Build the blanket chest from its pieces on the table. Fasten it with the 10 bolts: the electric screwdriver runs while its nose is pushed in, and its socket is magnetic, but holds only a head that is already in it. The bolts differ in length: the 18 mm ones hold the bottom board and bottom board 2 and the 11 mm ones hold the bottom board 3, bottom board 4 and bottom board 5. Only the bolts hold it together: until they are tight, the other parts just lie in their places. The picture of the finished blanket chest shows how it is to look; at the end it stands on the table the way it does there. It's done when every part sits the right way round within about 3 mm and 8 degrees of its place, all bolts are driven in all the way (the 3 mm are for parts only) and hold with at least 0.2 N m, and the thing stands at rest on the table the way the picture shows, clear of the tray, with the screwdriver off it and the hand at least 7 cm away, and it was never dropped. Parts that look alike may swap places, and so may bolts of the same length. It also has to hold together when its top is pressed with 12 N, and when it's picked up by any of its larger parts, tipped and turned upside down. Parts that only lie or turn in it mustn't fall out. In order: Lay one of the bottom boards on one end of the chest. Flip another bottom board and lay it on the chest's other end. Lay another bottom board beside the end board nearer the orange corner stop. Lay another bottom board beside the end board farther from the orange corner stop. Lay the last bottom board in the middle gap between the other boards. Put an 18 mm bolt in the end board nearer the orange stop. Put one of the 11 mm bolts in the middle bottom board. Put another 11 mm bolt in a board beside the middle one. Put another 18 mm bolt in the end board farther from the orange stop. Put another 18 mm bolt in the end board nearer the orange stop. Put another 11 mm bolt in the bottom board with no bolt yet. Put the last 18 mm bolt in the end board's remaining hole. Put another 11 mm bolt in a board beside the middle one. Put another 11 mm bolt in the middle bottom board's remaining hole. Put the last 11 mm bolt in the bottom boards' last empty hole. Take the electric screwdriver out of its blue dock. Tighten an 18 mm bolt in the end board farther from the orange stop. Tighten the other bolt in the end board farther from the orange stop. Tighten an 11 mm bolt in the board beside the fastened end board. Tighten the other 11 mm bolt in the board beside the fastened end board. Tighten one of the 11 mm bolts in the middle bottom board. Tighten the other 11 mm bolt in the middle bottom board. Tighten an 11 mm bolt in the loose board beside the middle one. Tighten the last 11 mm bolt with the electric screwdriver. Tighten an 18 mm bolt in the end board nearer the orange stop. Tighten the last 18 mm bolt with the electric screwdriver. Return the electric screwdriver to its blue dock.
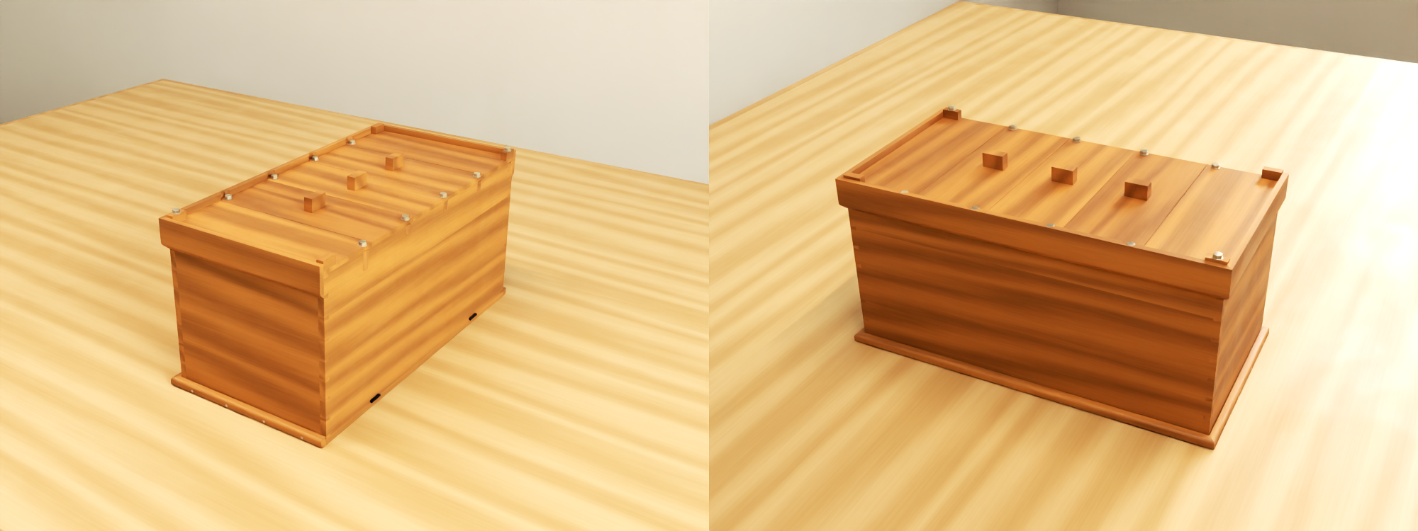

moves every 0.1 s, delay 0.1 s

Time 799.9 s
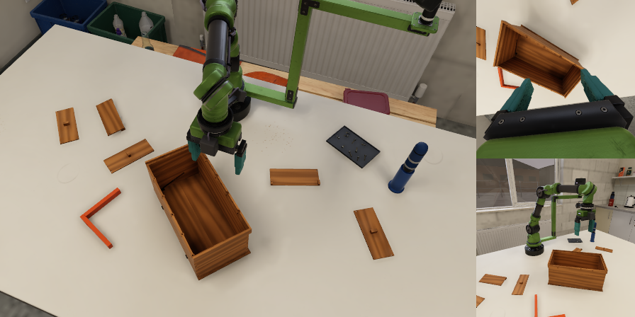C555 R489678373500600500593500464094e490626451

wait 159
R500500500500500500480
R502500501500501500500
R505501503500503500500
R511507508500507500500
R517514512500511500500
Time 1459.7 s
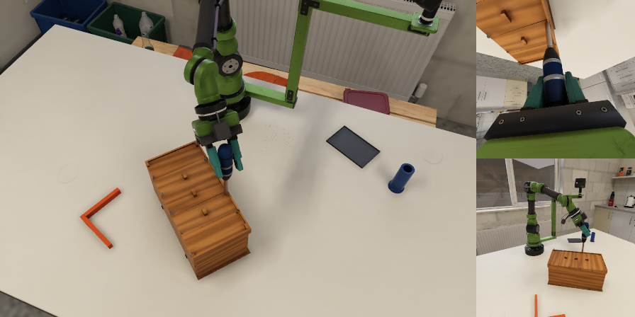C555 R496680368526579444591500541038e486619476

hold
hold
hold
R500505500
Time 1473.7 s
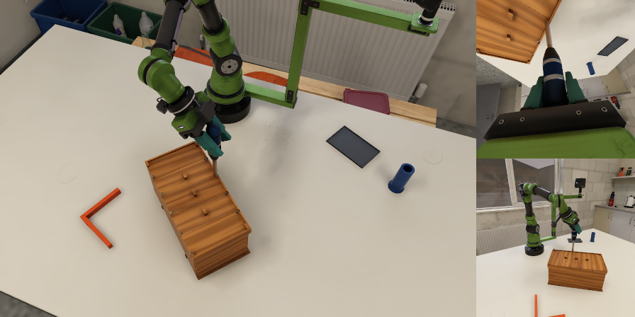C555 R491678385557579479536499593038e472621473

hold
R500503500
R500504500
R500505500
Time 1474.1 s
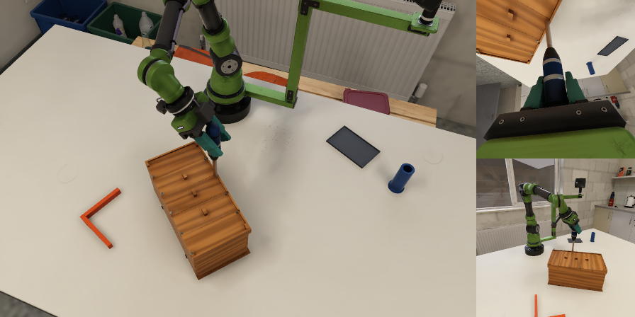C555 R491678385558579479536499593038e472621473

R500505500
hold
R499504500
hold
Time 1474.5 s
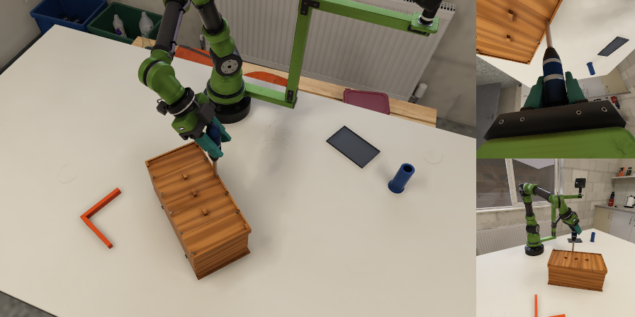C555 R491679385558579479536499593038e472621473

R500504501
hold
R500504500
hold
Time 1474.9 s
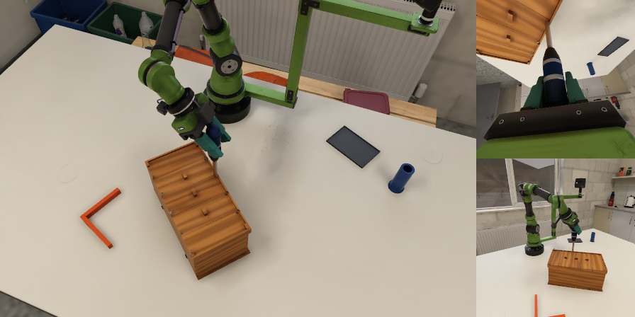C555 R491679385558579478536499593038e472621473

hold
hold
R500504500
hold
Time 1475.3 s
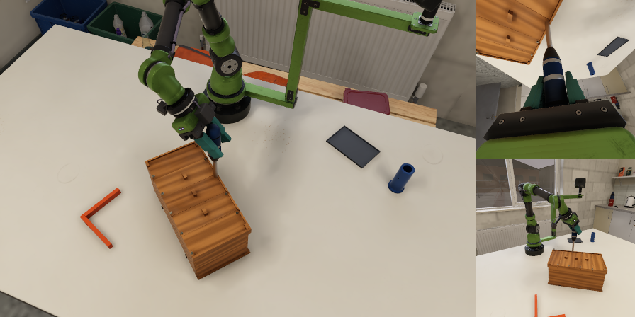C555 R491679385558579479536499593038e472621473

R500504501
hold
hold
R500504500
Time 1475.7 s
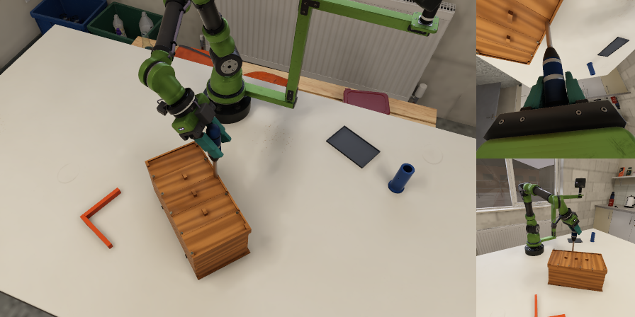C555 R491679385558579478536499593038e472621473

hold
hold
hold
hold
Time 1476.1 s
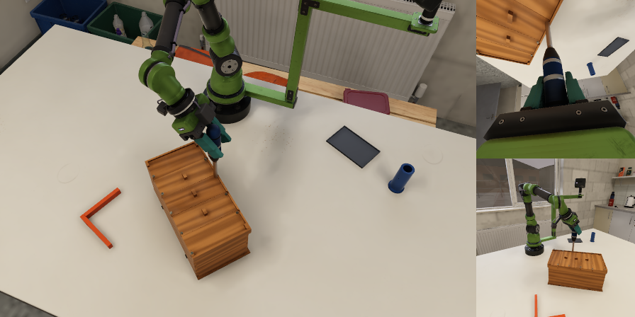C555 R492679385558579478536499593038e472621473

hold
hold
hold
R499504500
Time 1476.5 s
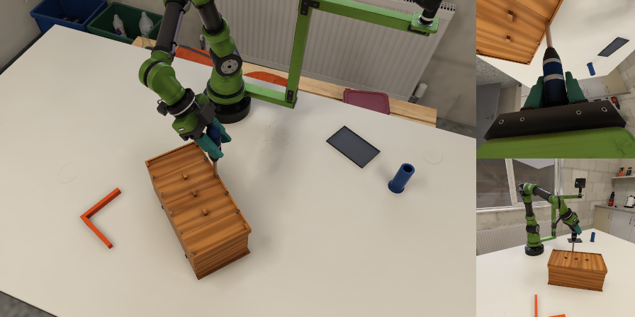C555 R492680385557579478536499593038e472621473

hold
R500504500
hold
R500504501
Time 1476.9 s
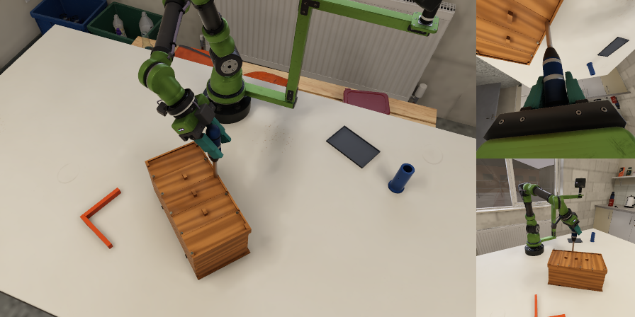C555 R491680385558579479536499593038e472621472

hold
hold
hold
hold
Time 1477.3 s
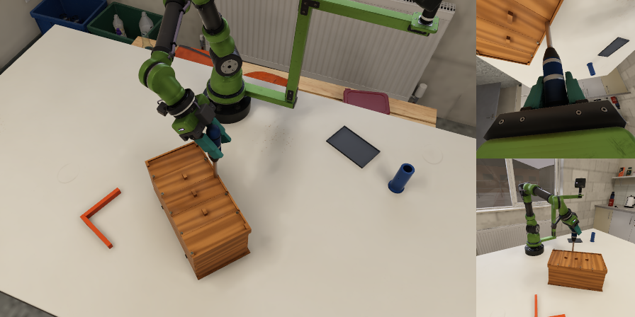C555 R491680385558579478536499593038e472621473

hold
R500504500
hold
R500504500500500500500
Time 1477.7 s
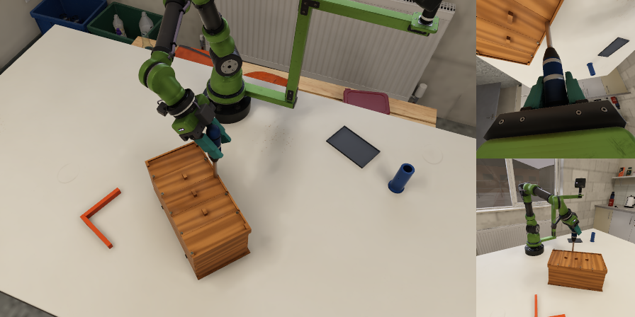C555 R491680385558579479536499593038e472621473

hold
hold
hold
hold
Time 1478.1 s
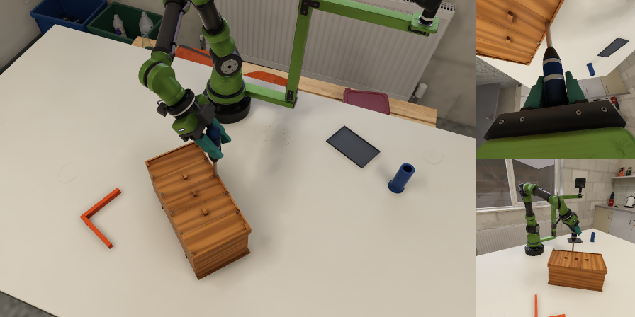C555 R491680385558579479536499593038e472621472

hold
hold
R500505500
hold
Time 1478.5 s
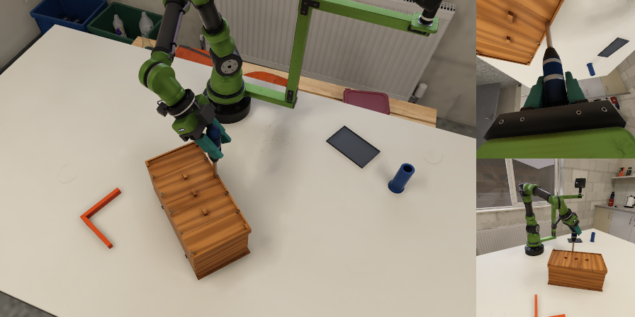C555 R491680385558579479536499593038e472621472

R500499500
hold
hold
hold
